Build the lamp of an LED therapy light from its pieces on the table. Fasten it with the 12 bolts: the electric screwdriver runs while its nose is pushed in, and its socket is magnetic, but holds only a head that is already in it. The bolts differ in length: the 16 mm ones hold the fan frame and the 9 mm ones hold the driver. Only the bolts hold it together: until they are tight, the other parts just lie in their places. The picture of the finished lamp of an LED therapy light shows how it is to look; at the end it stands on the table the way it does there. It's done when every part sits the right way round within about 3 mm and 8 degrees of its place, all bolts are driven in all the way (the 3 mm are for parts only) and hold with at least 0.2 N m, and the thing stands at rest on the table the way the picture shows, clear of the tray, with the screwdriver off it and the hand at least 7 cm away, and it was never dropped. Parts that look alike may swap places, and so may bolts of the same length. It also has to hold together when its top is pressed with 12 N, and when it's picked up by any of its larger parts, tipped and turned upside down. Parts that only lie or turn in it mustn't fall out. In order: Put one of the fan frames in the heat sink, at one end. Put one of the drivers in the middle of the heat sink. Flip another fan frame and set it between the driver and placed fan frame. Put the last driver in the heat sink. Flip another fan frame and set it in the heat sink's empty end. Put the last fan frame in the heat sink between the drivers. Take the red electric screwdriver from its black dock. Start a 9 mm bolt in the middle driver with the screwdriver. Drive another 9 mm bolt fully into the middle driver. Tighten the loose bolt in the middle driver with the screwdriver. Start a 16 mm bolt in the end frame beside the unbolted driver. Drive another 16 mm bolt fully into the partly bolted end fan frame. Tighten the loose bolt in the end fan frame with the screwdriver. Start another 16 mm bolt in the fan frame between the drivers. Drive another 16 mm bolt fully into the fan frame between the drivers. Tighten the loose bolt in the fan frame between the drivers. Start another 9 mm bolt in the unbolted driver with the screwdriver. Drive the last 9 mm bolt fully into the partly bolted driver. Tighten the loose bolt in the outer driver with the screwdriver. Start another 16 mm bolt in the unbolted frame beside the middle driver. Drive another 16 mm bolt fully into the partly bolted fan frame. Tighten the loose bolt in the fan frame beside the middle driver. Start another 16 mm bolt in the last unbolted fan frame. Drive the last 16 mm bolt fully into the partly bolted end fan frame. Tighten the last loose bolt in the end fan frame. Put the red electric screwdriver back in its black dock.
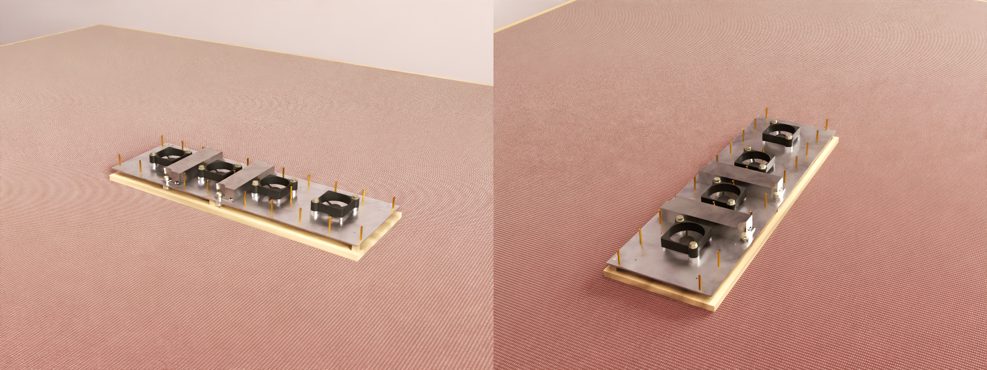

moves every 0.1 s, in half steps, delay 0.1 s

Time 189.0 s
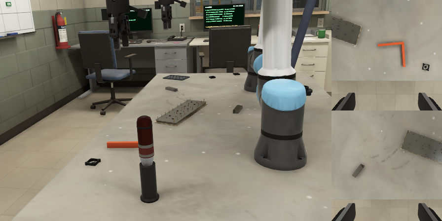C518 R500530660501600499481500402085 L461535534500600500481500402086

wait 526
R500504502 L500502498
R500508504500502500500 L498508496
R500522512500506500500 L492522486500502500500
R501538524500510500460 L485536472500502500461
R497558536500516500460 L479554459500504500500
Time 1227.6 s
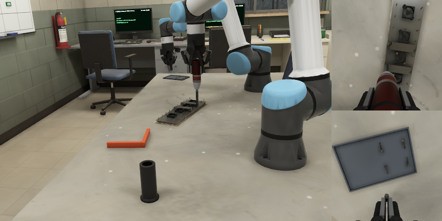C518 R501598763508599489564487425002 L529572606500600500407500536036

R503482390490530484500
R503484390489530482500
R507486390489528482500
R511492394489528482500
R507494394489528482500
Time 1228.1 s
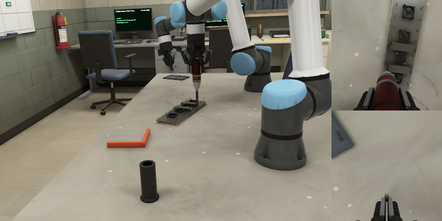C518 R503594731519595476535471411002 L529572606500600500407500536036

R503494394491528480500
R501492392491528478500
R499490394491528478500
R501492394493528478500
R505494394493526478500
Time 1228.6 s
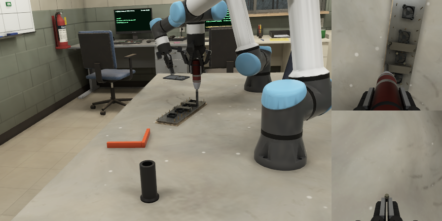C518 R504592702529589465505462408002 L529572606500600500407500536036

R507498390493526478500
R505500388493526478500
R503502392495526476500
R503504392495526474500
R503504394495524474500
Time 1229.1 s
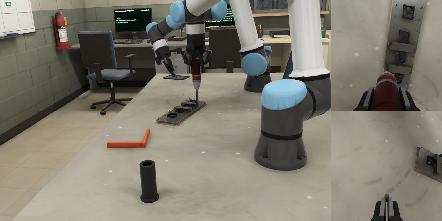C518 R505591672538580454474461412002 L529572606500600500407500536036

R505506392497524474500
R503506390497524474500
R503506388497522474500
R503508392497522474500
R505508396497522472500
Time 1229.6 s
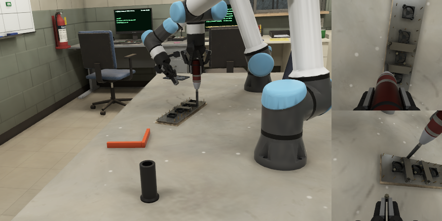C518 R507593645546571446450470419002 L529572606500600500407500536036

R503508392499522472500
R501508390499520472500
R499510390499520470500
R499510394499520470500
R501510404501516474500
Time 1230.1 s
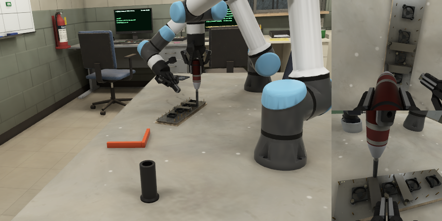C518 R508595613553556437428490431002 L529572606500600500407500536036

R504512418501514478500
R502518442500512484500
R501522466498508490500
R500528484
R500530496
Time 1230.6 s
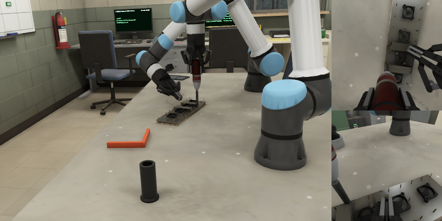C518 R508600599555550433423500437002 L529572606500600500407500536036

R498526502
R498518502500500500500
R498512500
R498508498
R498504500
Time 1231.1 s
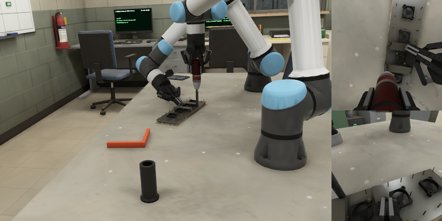C518 R508605599555549433423500437002 L529572606500600500407500536036

R500504500
R500504500
R500504502
hold
hold
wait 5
